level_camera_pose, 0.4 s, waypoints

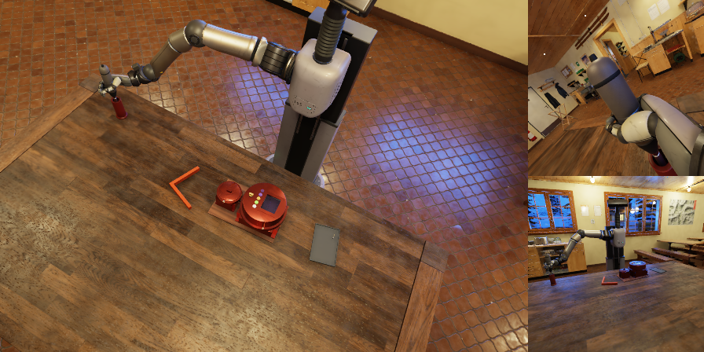R -522 991 940, -46 14 -88, -88 3 47, 0, tips 14 39 102, 18 46 104, 3 45 103, -10 45 101. Base. Camera 1168, 9 85 52, 100 -10 0
R370748485454514412412503547000t500500500i500500500m500500500r500500500 B500500500

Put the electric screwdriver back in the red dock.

R370752486454514412412503547000t504507498i499492497r500501501
